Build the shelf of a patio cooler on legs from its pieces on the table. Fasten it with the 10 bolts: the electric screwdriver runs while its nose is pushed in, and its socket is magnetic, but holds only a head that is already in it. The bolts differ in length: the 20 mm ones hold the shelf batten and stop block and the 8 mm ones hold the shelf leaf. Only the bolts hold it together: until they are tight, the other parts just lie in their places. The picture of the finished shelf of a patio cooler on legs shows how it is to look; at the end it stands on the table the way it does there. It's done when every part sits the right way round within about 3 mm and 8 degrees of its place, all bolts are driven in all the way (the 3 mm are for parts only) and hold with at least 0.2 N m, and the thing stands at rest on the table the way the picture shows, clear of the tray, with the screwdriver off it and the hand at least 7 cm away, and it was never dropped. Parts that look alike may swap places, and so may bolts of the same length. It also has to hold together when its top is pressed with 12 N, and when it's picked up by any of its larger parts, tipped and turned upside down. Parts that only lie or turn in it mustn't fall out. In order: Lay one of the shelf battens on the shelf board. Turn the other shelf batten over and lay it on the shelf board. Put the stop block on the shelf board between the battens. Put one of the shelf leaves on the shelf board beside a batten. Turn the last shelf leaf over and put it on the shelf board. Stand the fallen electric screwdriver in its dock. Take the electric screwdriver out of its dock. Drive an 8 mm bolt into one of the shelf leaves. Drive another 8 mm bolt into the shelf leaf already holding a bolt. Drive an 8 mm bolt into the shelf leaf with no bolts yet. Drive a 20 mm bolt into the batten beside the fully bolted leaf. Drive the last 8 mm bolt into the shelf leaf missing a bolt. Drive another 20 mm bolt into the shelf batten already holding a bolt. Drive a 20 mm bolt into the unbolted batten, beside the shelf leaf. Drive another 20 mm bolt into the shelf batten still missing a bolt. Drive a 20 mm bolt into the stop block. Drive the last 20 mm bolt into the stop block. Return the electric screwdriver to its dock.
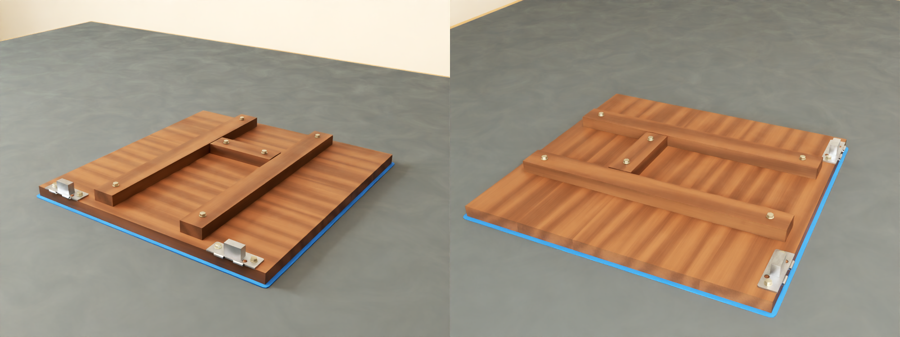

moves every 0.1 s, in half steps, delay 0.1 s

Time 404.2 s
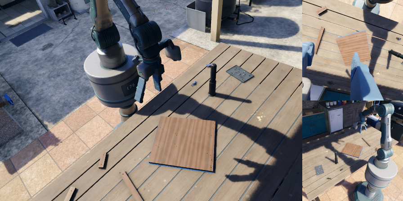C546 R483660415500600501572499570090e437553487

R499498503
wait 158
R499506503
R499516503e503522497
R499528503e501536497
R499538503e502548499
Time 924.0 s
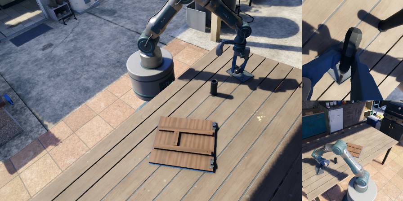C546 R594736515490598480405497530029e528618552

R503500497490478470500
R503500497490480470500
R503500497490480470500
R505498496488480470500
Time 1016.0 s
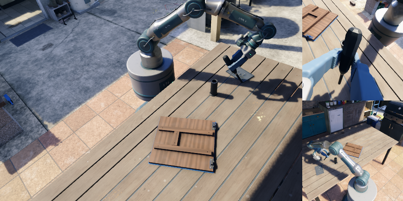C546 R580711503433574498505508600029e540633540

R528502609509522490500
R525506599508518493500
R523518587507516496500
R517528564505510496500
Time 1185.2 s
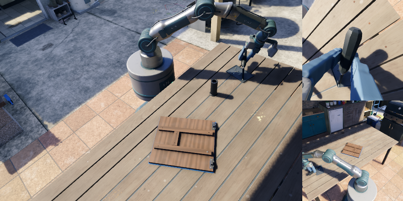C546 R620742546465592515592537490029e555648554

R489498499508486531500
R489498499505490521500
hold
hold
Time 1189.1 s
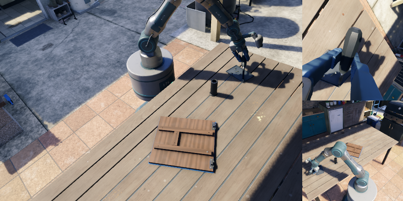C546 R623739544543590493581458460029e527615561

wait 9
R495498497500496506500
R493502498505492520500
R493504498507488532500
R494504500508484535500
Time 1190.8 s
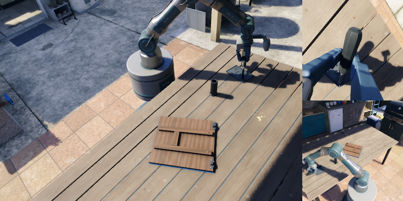C546 R622740545511599506595492470029e535623558

R494502500507484533500
R491502499508484535500
R491500499508484535500
R489500499508484535500
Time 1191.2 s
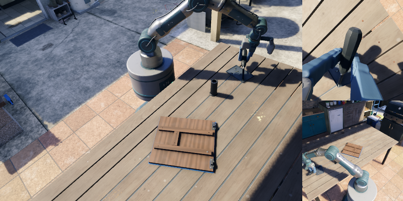C546 R621741545485598512597517481029e545634556

R489500499507484533500
R489500499507484533500
R489500499508484535500
R489500499508482535500
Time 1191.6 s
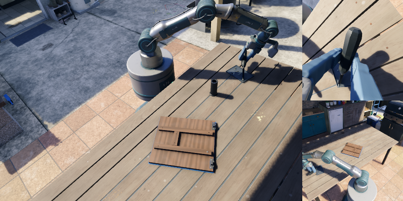C546 R620742546461591516591541493029e555649554

R489498499507486527500
R489496499503494514500
R491496499501498504500
hold
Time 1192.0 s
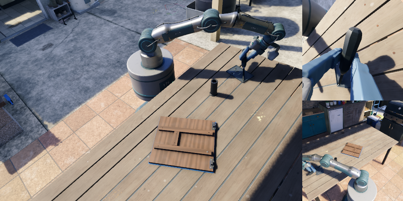C546 R618742546446583515584555501029e562666554

hold
hold
hold
hold
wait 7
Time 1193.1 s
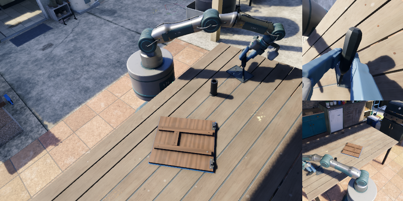C546 R618742546446583515584555501029e562666554

hold
R499498498499504490500
R501498496494510477500
R503494495493512467500
R503494495492514465500
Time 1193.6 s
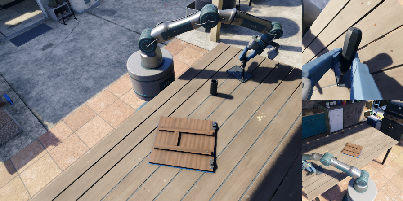C546 R619742546455588515589546496029e559659554

R504494494490514465500
R504494494490514465500
R504492494490514465500
R502492493490516465500
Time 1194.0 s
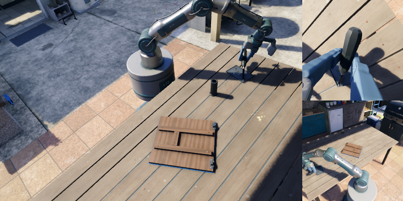C546 R620742545480597513596522484029e550640555

R502492493490516465500
R503490495490514465500
R503490495490514465500
R503490495490514465500
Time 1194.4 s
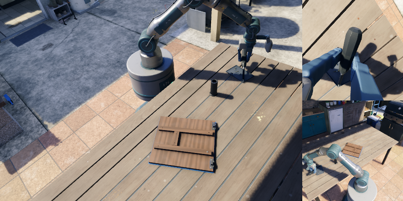C546 R622741544506600507596496473029e539627557

R501490496491514467500
R500490494491516467500
R500490494492516465500
R498490494492514465500
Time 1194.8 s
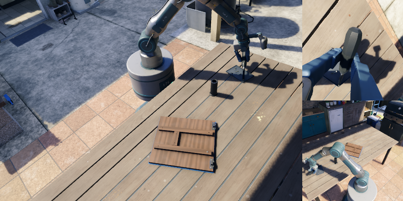C546 R623740544531595498589471464029e531619559

R497492497494510477500
R497496497497506491500
R497498497
hold
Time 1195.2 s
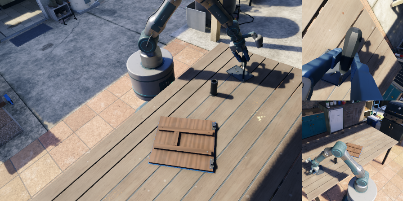C546 R623739543544590492581457461029e527615561

hold
hold
hold
hold
hold
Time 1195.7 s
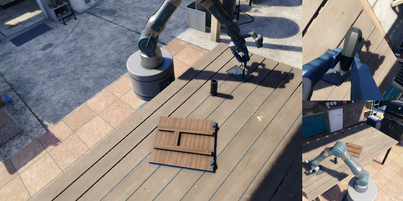C546 R623739543544590492581457461029e527615561

hold
hold
hold
hold
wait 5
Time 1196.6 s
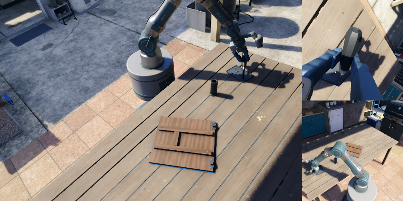C546 R623739543544590492581457461029e527615561

hold
R496500499
R495508504496498506500
R496516506489496510500
R498518507487496513500
R499514504489498510500
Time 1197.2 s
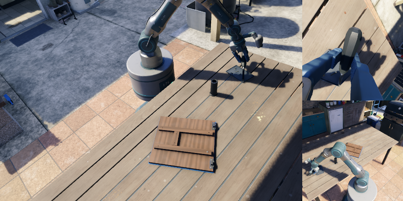C546 R623741544540591489584459464029e528616562

R498504507492500507500
R499494511
R500484513
R501478510503500501500
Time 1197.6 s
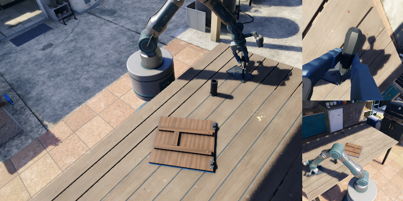C546 R623743545535592484586461466029e531618564

R501470504505502503500
R501466497511504502500
R502464493519508506500
R505464490526510508500
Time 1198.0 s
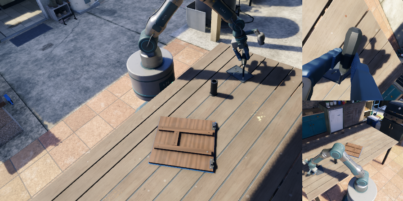C546 R624738546534593487586464463029e529616564

R508462487532510506500
R508460485535510505500
R504458482537510502500
R503460478537510502500
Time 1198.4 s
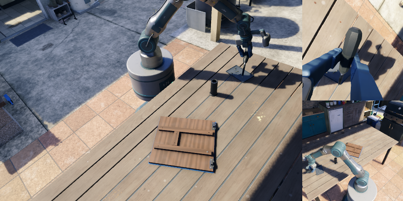C546 R626731544529596506584478451029e529617558

R500464477536510500500
R496464476535508499500
R494466477532506495500
R493470479528504495500
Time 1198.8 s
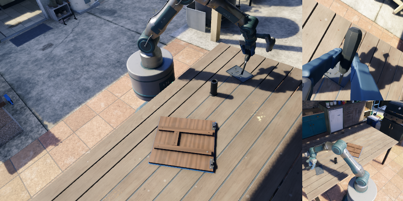C546 R626724539529591529580493441029e528619550

R494478483520502497500
R494482489514502497500
R496488495
hold
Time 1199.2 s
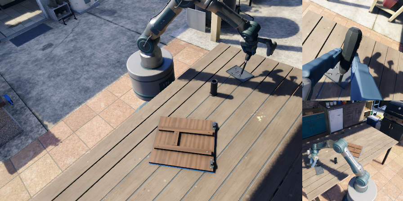C546 R626719536533585542579500439029e528620544

hold
hold
hold
hold
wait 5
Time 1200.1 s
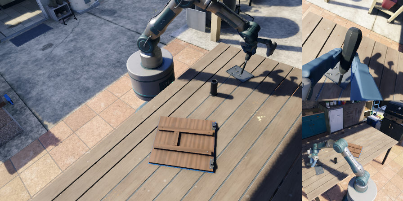C546 R626719536533584542579500438029e527620544

hold
hold
hold
hold
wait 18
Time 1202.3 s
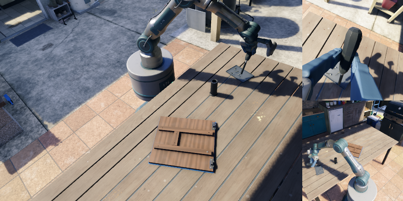C546 R626719536533584542579500438029e527620544

hold
hold
hold
hold
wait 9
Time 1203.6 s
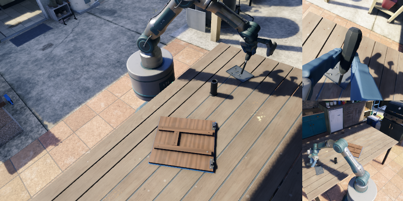C546 R626719536533584542579500438029e527620544

hold
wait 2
R494488496
R488470489
R482456472502504499500
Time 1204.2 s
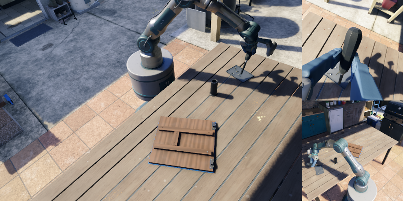C546 R626718535533584542579500438029e527619544

R477454444506508500500
R474464418508512499500
R473476401510514499500
R470486398509514497500
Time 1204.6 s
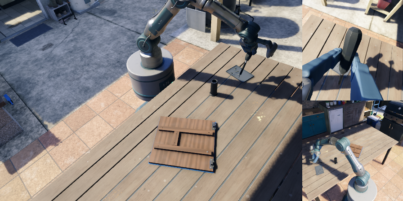C546 R621710522536582544574503433029e523618540

R465492398509514497500
R460494400509516497500
R460490400509516495500
R456488401507516496500
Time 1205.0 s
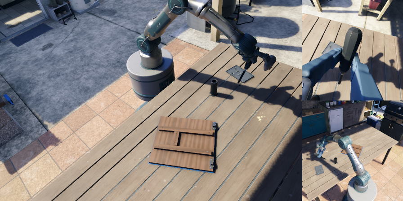C546 R614709501543578545567506426029e519620530

R453490404507516496500
R448492410509516495500
R445492413508514493500
R443490414506514494500
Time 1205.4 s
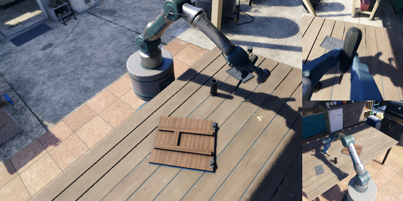C546 R605708481551573545558508419029e514623520

R441488414506516492500
R438488416506516492500
R434490417506514492500
R431492420506514492500
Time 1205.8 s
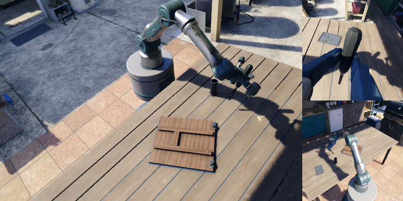C546 R592706462560568542550509414029e507625511

R429492423506514492500
R426488426506514492500
R424490426506514492500
R421492430505516490500
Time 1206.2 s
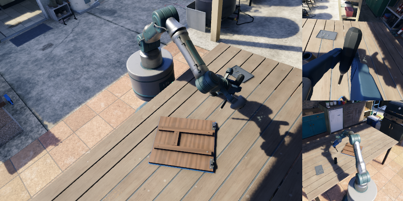C546 R577705446569562538542510410029e498628504

R420492432503514490500
R419488435501514491500
R416492440503514490500
R413492443502514489500
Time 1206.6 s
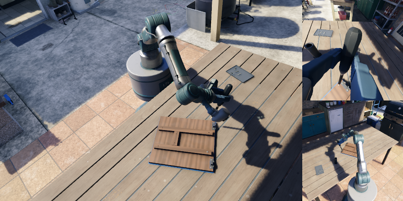C546 R560703431576556532533509406029e488631497

R411492444501514489500
R410490446501514489500
R407490451501514489500
R403490457501514489500
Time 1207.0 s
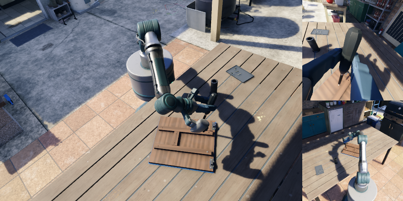C546 R542702419584549524524508403029e478635492

R402490459499514490500
R400490460499514490500
R402490461499514490500
R402492466499514490500
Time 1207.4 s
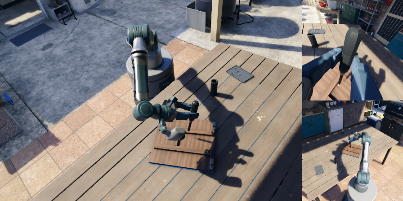C546 R521701409589542515514506401029e466638489

R401494468496514489500
R398496473496514489500
R395500477495514491500
R398500480495512491500
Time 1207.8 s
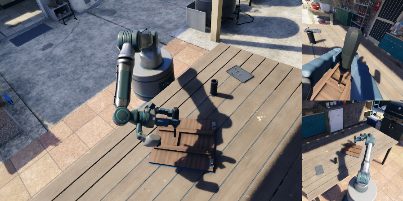C546 R499701402593535505504503400029e454642487

R406500483496510493500
R421502487497510492500
R444500490498508494500
R465500495501504496500
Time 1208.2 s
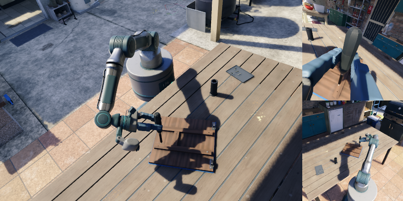C546 R481702398595530497497500400029e443646486

R485498499
hold
hold
hold
hold
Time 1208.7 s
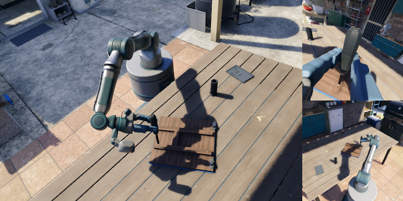C546 R478702397596529496496501400029e441649486

hold
hold
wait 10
R499496504
R496500506
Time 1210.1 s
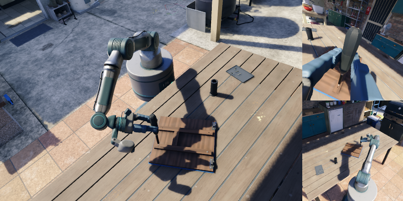C546 R478702397596529496496501400029e441649486

R494502506
R494504508
R498502507
R499502504
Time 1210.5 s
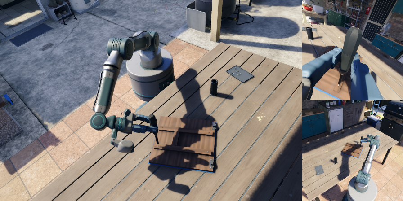C546 R477703398596529496496501400029e440649486

R501502504
R501502504
R501502504
R501496504
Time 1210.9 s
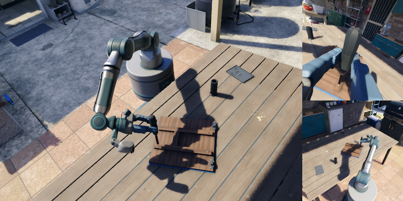C546 R477704398596529496496500400029e440649486

hold
hold
hold
hold
